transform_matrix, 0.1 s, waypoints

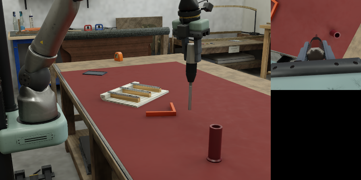R 509 -350 314, 15 6 -99, 36 -93 0, 33. Base. Camera -28 -1220 496, 35 90 -28, 93 -37 -2
matrix: 0.920 0.361 0.151 0.509 0.356 -0.932 0.062 -0.350 0.163 -0.004 -0.987 0.314; gripper: 0.033
base: 0.000 0.000 0.000

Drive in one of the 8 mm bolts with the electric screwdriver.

matrix: 0.920 0.362 0.151 0.509 0.356 -0.932 0.061 -0.349 0.163 -0.003 -0.987 0.314; gripper: 0.000
base: 0.002 0.099 0.000
